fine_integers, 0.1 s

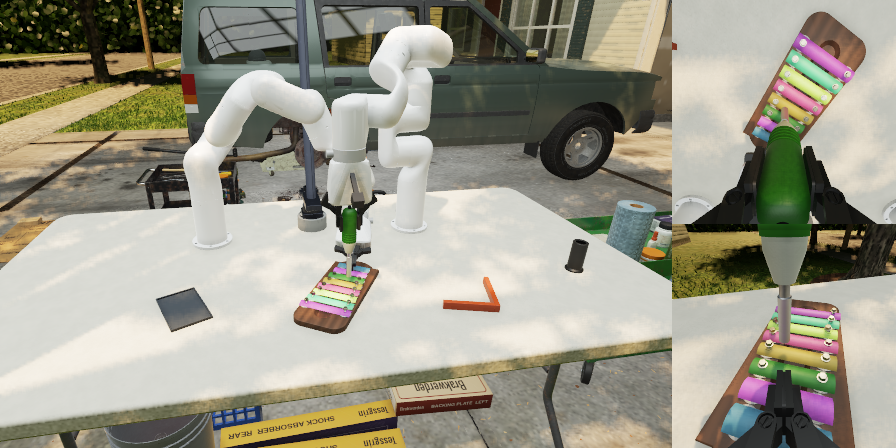R 342 67 805, 90 -27 -33, -29 -96 0, 0. L 411 44 959, 2 1 -100, 0 -100 -1, 35. Camera 1308 -144 1360, -90 16 -41, 17 99 0
34172,6684,80483,24146,-3563,17061,0,41143,4439,95915,-31311,27,-331,3535

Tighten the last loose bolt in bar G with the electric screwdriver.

34151,6572,79993,24219,-3498,16938,0,42130,5986,96016,-31301,24,-339,0
